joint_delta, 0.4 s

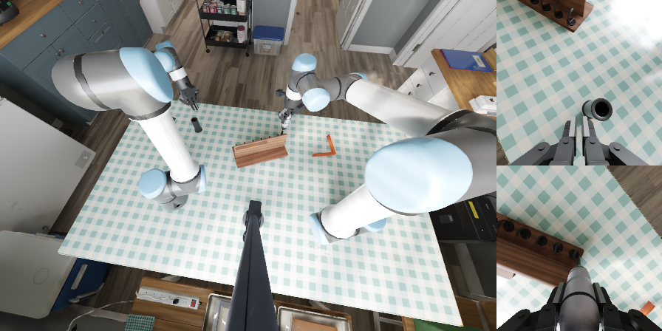R joints 23 7 106 113 90 -25, 484 -100 195, 1 1 -100, 73 -68 0, 36. L joints -20 14 102 92 79 34, 541 408 145, -32 -32 -89, -82 56 9, 6. Camera -100 9 842, 42 6 -91, 15 -99 0

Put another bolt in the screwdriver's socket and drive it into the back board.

R500499499498501500491 L427481576680573475502
